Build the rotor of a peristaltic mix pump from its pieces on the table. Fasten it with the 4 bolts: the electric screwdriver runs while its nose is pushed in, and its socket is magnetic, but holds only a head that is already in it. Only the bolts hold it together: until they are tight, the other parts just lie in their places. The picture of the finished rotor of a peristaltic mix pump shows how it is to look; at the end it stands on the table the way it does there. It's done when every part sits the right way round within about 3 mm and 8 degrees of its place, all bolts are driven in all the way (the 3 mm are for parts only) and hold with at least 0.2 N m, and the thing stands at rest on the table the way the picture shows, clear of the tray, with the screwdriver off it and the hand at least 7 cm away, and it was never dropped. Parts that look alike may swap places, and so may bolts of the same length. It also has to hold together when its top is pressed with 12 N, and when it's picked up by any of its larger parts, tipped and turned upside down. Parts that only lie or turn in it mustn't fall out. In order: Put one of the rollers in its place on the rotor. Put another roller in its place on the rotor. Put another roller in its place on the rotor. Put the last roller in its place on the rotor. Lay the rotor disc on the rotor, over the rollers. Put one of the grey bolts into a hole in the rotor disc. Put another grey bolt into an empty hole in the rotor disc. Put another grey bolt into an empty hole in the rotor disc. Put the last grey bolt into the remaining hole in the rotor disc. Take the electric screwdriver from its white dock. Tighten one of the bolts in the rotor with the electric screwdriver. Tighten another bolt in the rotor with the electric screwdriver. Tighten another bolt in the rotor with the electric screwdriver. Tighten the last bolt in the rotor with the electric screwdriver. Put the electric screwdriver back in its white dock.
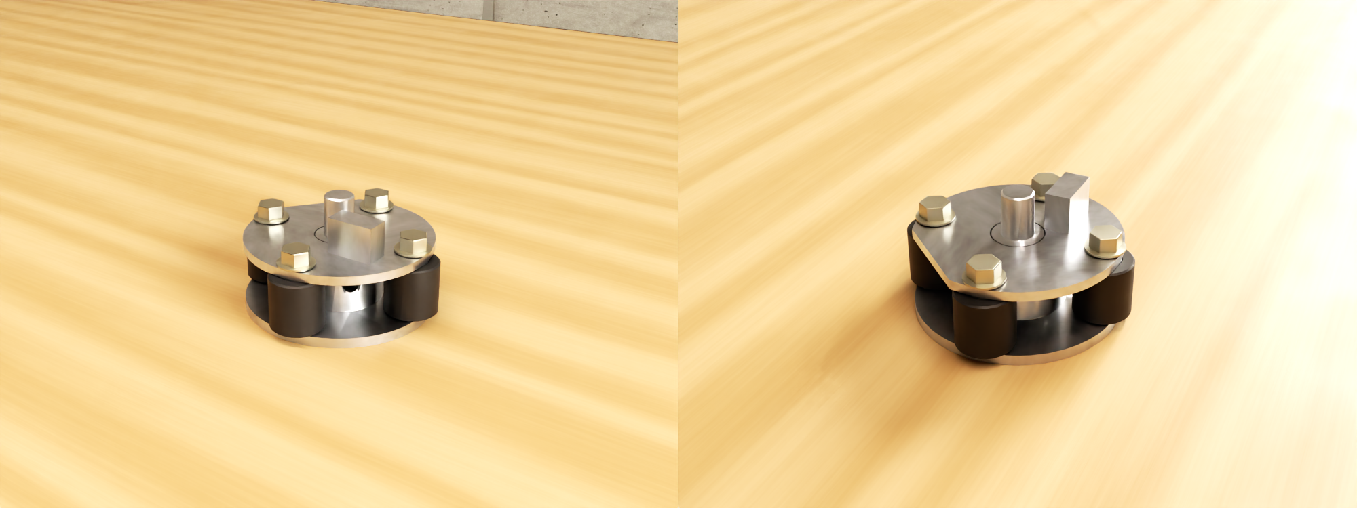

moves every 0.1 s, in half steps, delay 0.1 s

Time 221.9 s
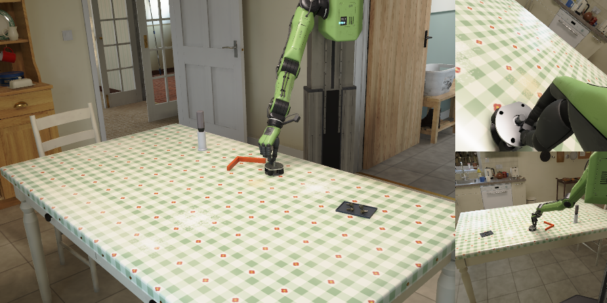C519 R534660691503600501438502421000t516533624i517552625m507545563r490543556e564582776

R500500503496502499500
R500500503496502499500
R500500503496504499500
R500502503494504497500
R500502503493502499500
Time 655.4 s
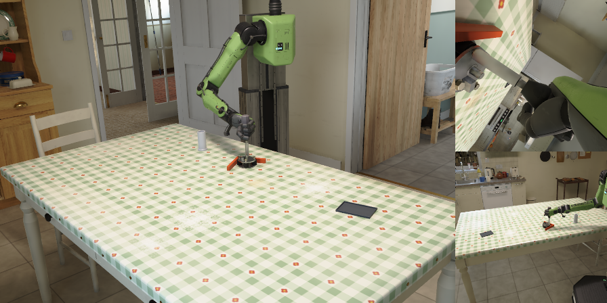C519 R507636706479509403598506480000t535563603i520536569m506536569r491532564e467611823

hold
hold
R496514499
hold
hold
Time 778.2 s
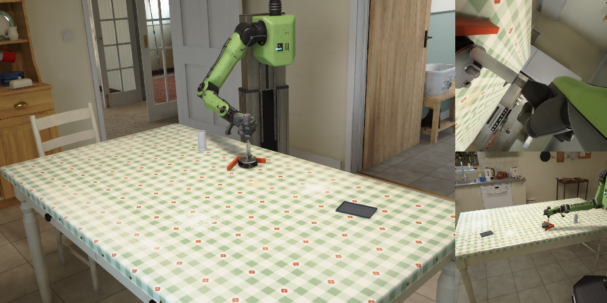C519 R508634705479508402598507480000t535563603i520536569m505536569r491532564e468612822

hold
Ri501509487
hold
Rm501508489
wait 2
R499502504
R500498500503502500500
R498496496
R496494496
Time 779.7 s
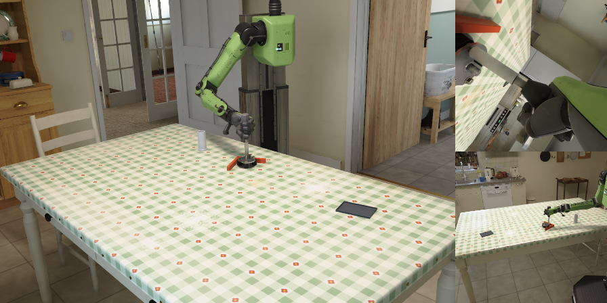C519 R507634705481508402598507482000t535563603i520537569m506536569r491532564e466610822

Rm499508489
hold
R499496504501500499500
hold
hold
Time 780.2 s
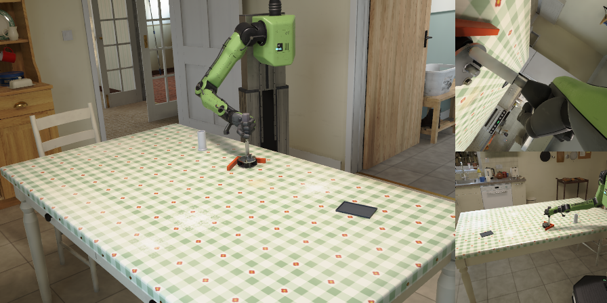C519 R508634706482508402598507482000t535563603i520537569m505536569r491532564e466610823

hold
hold
hold
R499498504503500500500m500508490
hold
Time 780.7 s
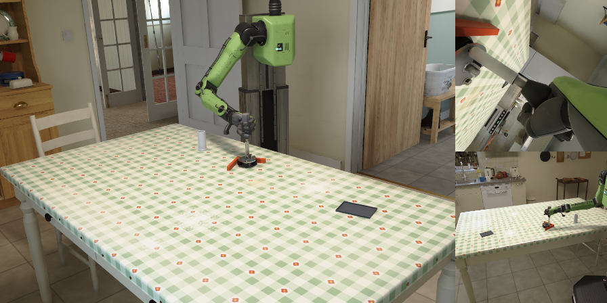C519 R508634706482508402598507482000t535563603i520537569m505536569r491532564e466610823

hold
R502496504
hold
Rm501508489
hold
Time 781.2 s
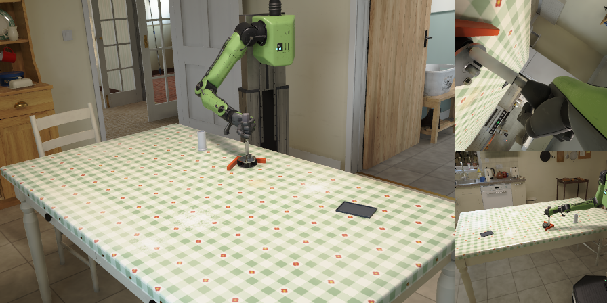C519 R508634706482508402598507482000t535563603i520537569m505536569r491532564e466610823

hold
hold
hold
Rm500508489
hold
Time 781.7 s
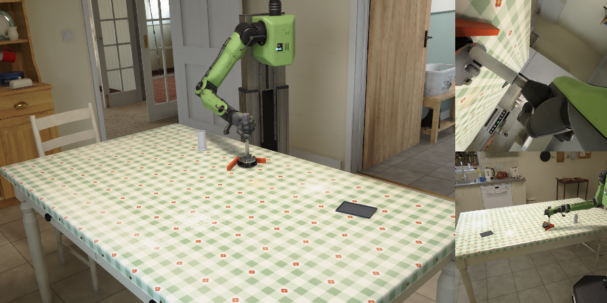C519 R508634706482507402598507482000t535563603i520537569m506536569r491532564e466610823

hold
hold
hold
hold
Rm499508489
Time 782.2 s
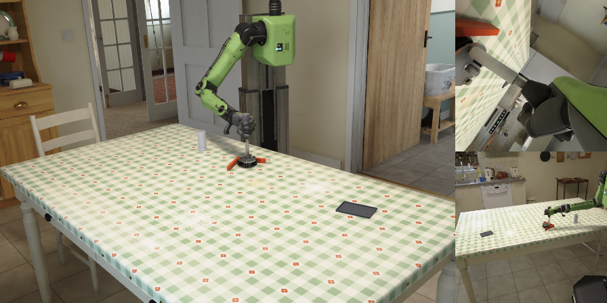C519 R508634706482507402598507482000t535563603i520537569m506536569r491532564e466610823

hold
hold
hold
hold
hold
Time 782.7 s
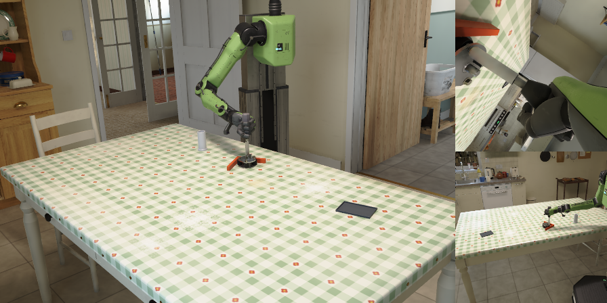C519 R508634706482508402598507482000t535563603i520537569m505536569r491532564e466610823

hold
Rm500508489
hold
hold
hold
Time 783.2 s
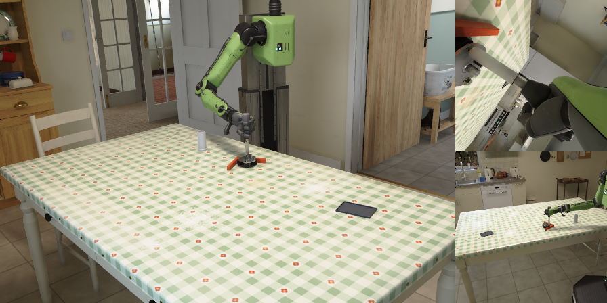C519 R508634706482508402598507482000t535563603i520537569m505536569r491532564e466610823

hold
hold
Rm501508489
Rr500509488
hold
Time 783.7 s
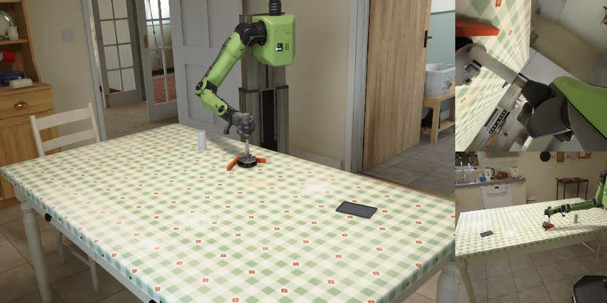C519 R508634706482508402598507482000t535563603i520537569m506536569r491532564e466610823

hold
hold
hold
Rm500508489
hold
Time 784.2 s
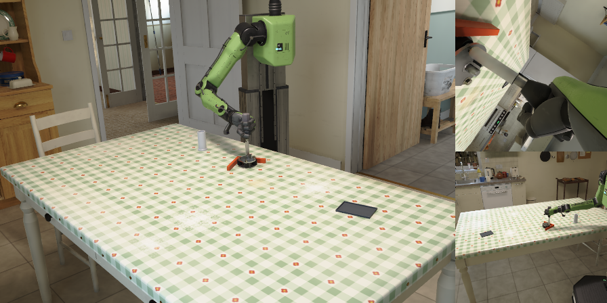C519 R508634706482507402598507482000t535563603i520537569m506536569r491532564e466610823

R497500503
R494506500503502500500
R496510499m499508490r499509488
R496514499503504500500
R496514499
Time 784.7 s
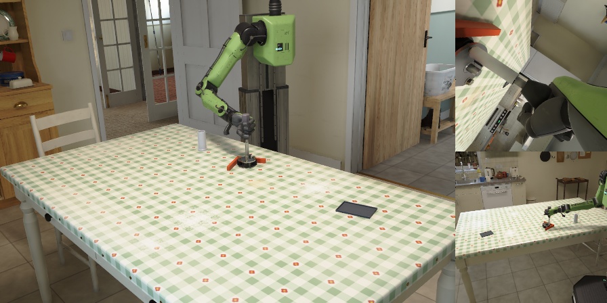C519 R507634706481508402598507481000t535563603i520536569m505536569r491532564e466610823

R496512499
hold
hold
R497512497
Rm500508489
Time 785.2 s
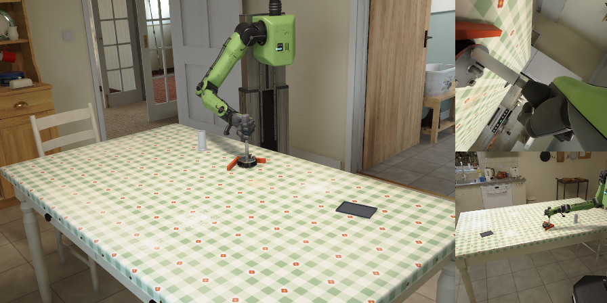C519 R507635706480509402598507480000t535563603i520537569m505536569r491532564e467611823

hold
hold
Rm501508489
R499510499
hold
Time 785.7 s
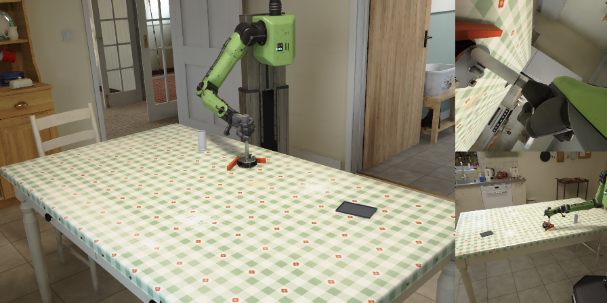C519 R507636706480509403598506480000t535563603i520536569m506536569r491532564e467611823

hold
R497510497
hold
R497510500
hold
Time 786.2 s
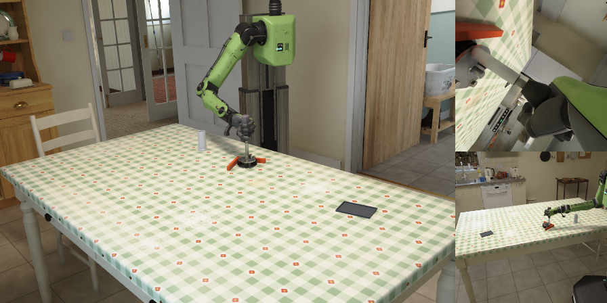C519 R507636706480509403598506480000t535563603i520537569m506536569r491532564e467611823

R499510499
Rm500508490
R494514500
R494512503
hold
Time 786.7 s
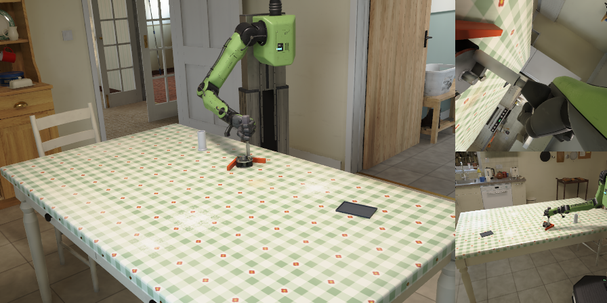C519 R507636705480508402598506481000t535563602i520537570m506536569r491532564e468612823

R493512504503502503500m500507489
hold
R493512504
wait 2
R493512507
Ri502509486m500508489
R493514504
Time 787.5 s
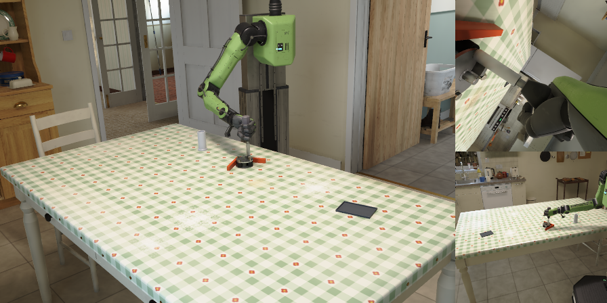C519 R507636705479508403598505480000t535563602i520537570m505536569r491532564e469612823

hold
hold
hold
Ri501509486
Rm500507488
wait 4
Rm500508489
hold
hold
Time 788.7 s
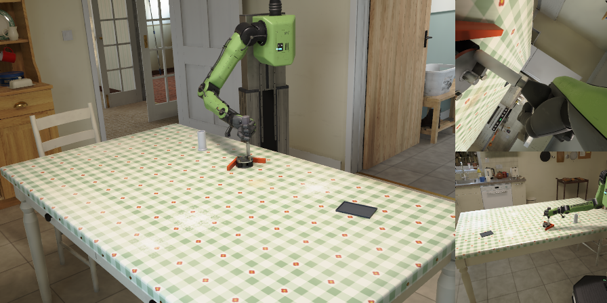C519 R507636705479508403598505479000t535563602i520537570m505535569r491532564e469612822

hold
hold
Ri502509485
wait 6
Ri501509486
hold
Rr499509489
hold
hold
hold
Rm500508490
hold
hold
hold
hold
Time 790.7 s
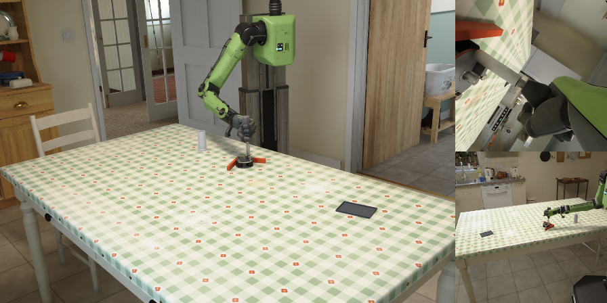C519 R507636705479508403598505479000t535563603i520537569m505536569r491532564e469612822

hold
hold
hold
hold
hold
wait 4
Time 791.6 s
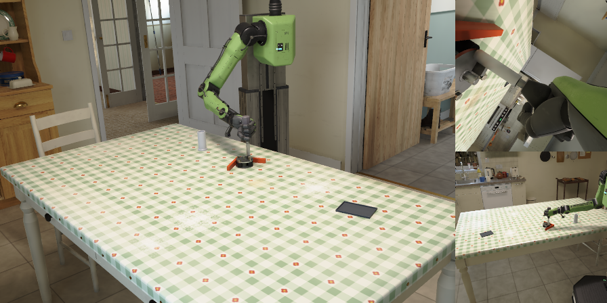C519 R507636705479508403598505479000t535563603i520537569m505536569r491532564e469612822

hold
hold
hold
Rm501508489
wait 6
Rr500509489
hold
Rm500508489
hold
hold
hold
Rr499509489
hold
hold
Ri502509486
hold
hold
Rm500508490
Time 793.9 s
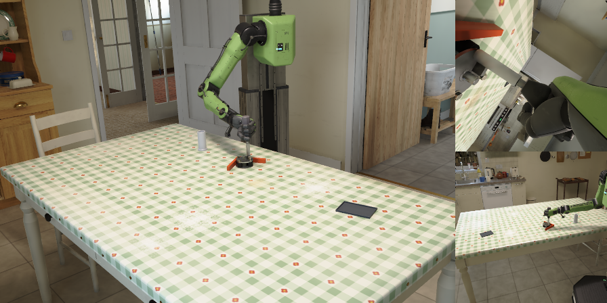C519 R507636705479508403598505479000t535563603i520537569m505536569r491532564e469612822

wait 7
Ri501509486m499508489
hold
hold
hold
Rm500508489
hold
hold
hold
Rm501508489
hold
hold
R493512504
R496508504
R499502501
R501498499502502504500
R503496494m500508489
R497498486501504501500
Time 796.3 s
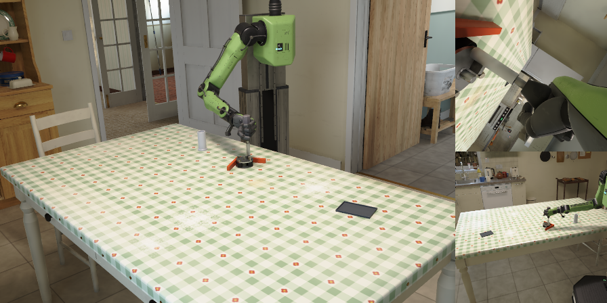C519 R508635704478509403597507478000t535563603i520537569m506536569r491532564e469612822

R491498475500506500500
R489498468499508501500
R489498471499508501500
R494498489
R499498507500498500500
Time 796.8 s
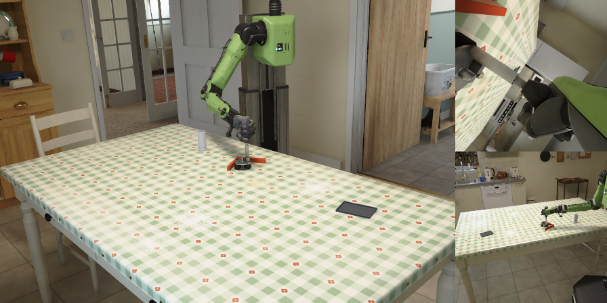C519 R505635698472508404596507472000t535563603i520536569m506536569r491532564e472614818

R502498518500494500500
R502498521500494500500
R502498524501494501500
R502500524503494500500
R502500524501494499500
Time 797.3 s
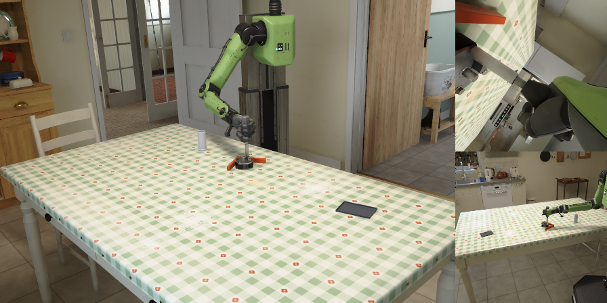C519 R506635702476508403597507477000t535563603i520536569m506536569r491532564e470613820

R502498521501494499500
R503498523501494501500
R503498520501494501500
R502498516m499508489
hold
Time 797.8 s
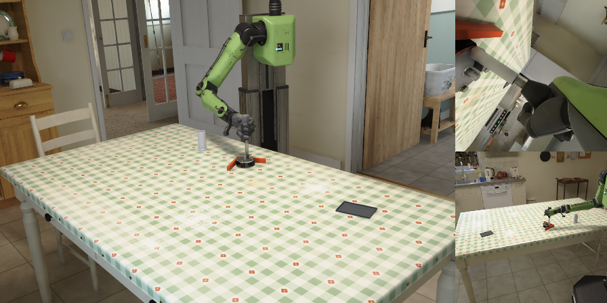C519 R507635706482507402598507482000t535563603i520536569m506536569r491532564e466611823

hold
hold
hold
Rm500508489
hold
hold
hold
hold
hold
Rm501508489
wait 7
Rm500508490
hold
Ri502509487
hold
hold
hold
Rm499508489
Rr500509488
hold
hold
Ri501509487
hold
hold
Rm500508489r499509488
hold
hold
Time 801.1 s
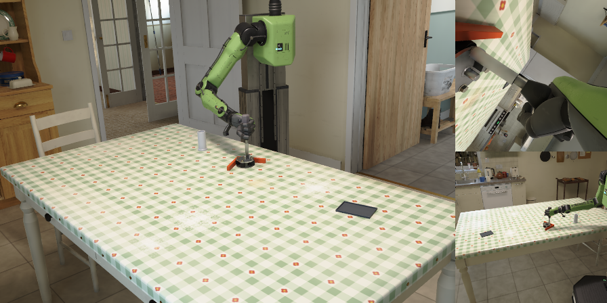C519 R507635706482507402598507483000t535563603i520537569m505536569r491532564e466610823

hold
hold
hold
Rm501508489
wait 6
Rm500508490
hold
hold
hold
R499502501
R496506499501502499500
R494512497503504500500m499508489
R494516497503504500500
R494514497r499509489
R496512499
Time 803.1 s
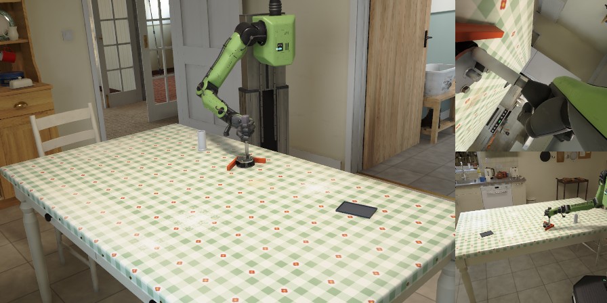C519 R507636706480508402598507481000t535563603i520537570m505536569r491532564e467611823

R496512499
R496512499m500508489
hold
hold
Rm501508489
hold
hold
hold
Rr500509488
hold
hold
hold
hold
Rm500508489
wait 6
Rr499508488
hold
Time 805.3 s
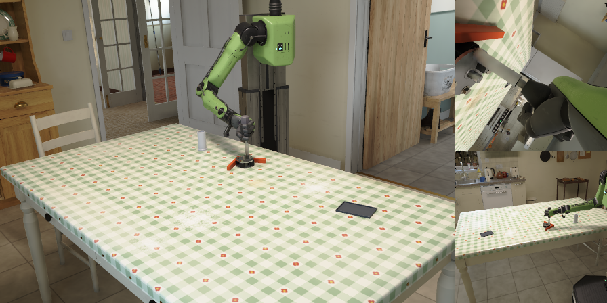C519 R506636706480509402598506481000t535563603i520537569m506536569r491532564e467611823

hold
Ri502509486
hold
hold
hold
hold
Ri501509486
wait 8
Rr500509489
hold
hold
hold
hold
Rr499509489
hold
hold
Ri502509487
hold
Rm499508489
hold
hold
hold
Ri501509487
Rm500508490
hold
hold
Rm501508489
hold
R504502504497498503500
R513492507496496504500
R511492505
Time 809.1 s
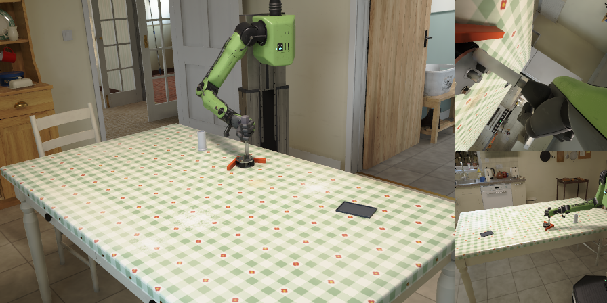C519 R507636706481508402598507481000t535563603i520536569m506536569r491532564e467611823

R507498504
R507490507500498497500
R510480512500494497500
R510478510
R507486510
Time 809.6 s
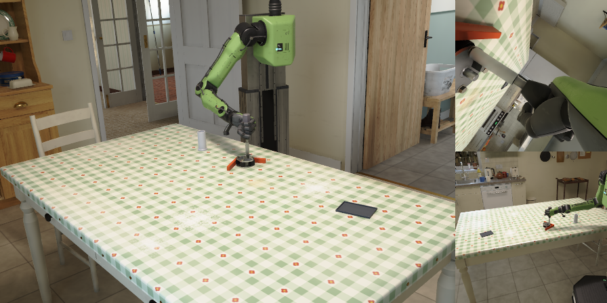C519 R509634707484505401598508484000t535563603i520536569m506536569r491532564e465610824

hold
hold
hold
R499498501
Rm500508490
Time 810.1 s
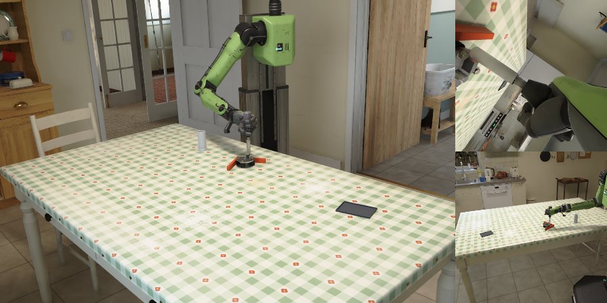C519 R510632708485506401599507485000t535563603i520537569m506536569r491532564e465609824

hold
hold
hold
Rm499508489
hold
hold
hold
hold
Rr500509488
hold
hold
Rm500508490
hold
hold
hold
hold
hold
hold
Rm501508489
Rr499509488
hold
hold
hold
hold
Rm500508490
hold
hold
hold
Rm499508489
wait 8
Rm500508490
hold
hold
hold
hold
hold
Rm501508489
hold
hold
hold
hold
hold
Rm500508490
hold
hold
hold
Rm499508489
hold
Rr499508488
hold
hold
hold
hold
hold
Rm500508490
hold
hold
hold
hold
hold
Rm501508490
hold
Ri502510488
hold
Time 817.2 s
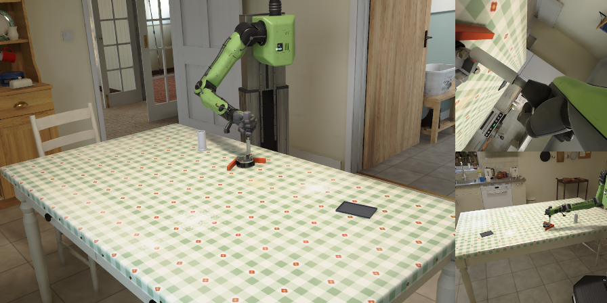C519 R510632708485506401599507485000t535563603i520537569m506536569r491532564e465609824

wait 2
Rm500508489
hold
R500494497503502500500
R501488490503504500500m499508489
R501488476503510500500
R503496459503518500500
R504502452503520500500i501509487
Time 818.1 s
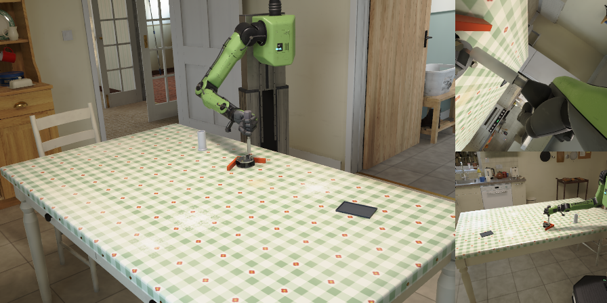C519 R509631704479507402598507479000t535563603i520537569m505536569r491532564e466610822

R506502456503516500500
R505500472503510500500r500509489
R501498490
R499498501501500499500
R499498504
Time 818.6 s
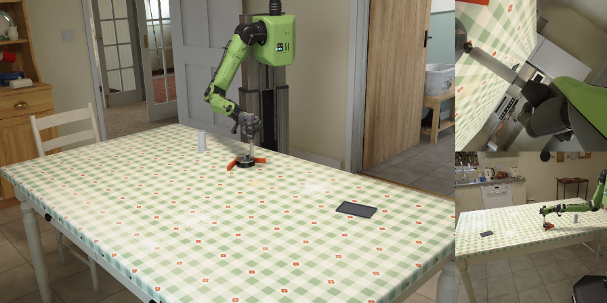C519 R510631696469508405595508469000t535563603i520537569m505536569r491532564e477616816

Rm500508490
hold
hold
hold
Rr499509488
hold
hold
Rm501508489
hold
hold
hold
hold
hold
Rm500508489
hold
hold
hold
Rm499508490
hold
hold
hold
hold
hold
hold
Rm500508489
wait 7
Rm501508489
hold
hold
hold
hold
hold
Rm500508490
hold
hold
hold
hold
Rm499508489
hold
hold
hold
hold
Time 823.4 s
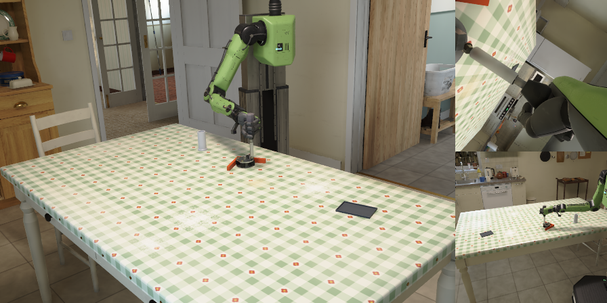C519 R510631696469508405595507470000t535563603i520537569m506536569r491532564e476616816

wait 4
Rm500508490
hold
Ri501509487
hold
hold
hold
Rm501508489r499508488
hold
R499500501
R496504502
R496506502
R497506503
Rm500508490
R500504503
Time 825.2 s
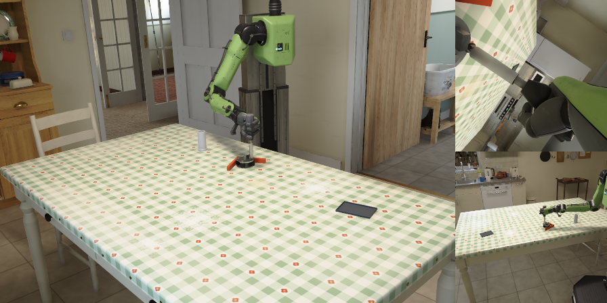C519 R509632696469508405595507470000t535563603i520537569m506536569r491532564e476616816

R503502500
R503500500
R503496500
R503492500
hold
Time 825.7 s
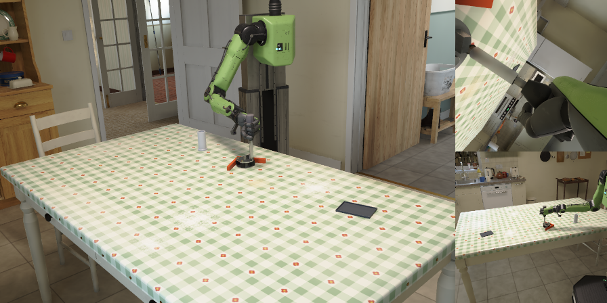C519 R510632696469508405595507469000t535563603i520537569m506536569r491532564e477616816

R501494501
Rm499508490
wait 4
R500498503501500499500
hold
Rm500508489r500509489
hold
hold
hold
R500498503
Rm501508490
hold
hold
